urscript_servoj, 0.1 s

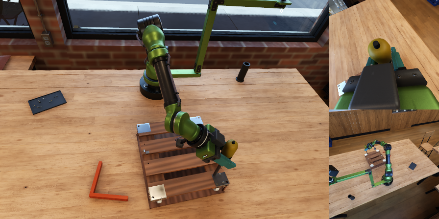R joints 19 39 28 82 27 63 -115, 539 166 208, 22 79 -58, 96 -26 0, 40. Camera 837 -120 778, -66 14 -74, 12 99 8
servoj([0.3351, 0.6720, 0.4934, 1.4253, 0.4753, 1.0990, -2.0043])
rq_move(146)

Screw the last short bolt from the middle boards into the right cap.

servoj([0.3385, 0.6756, 0.4957, 1.4246, 0.4712, 1.1068, -2.0121])
rq_move(190)
